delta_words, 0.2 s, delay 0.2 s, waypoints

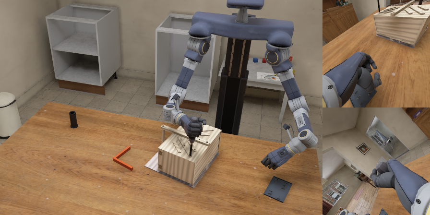R 225 882 1244, 96 -4 -27, -28 -13 -95, 0, tips 35 64 103, 20 38 68, 5 36 68, -9 33 63, -22 31 61. L 548 1142 1303, -21 91 37, 87 0 49, 4, tips 18 -33 106, 18 -61 108, 7 -44 74, -10 -41 66, -22 -39 59. Base. Camera 1230, 1 53 85, 100 -2 0

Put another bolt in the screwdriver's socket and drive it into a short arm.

R left 2 up 6 tipright 1t499500500i501507492m500508492r499511490l500511486 L right 0 tipaway 0 open 1t500501501i500500500m500500500r500501500l500500500 B500500500
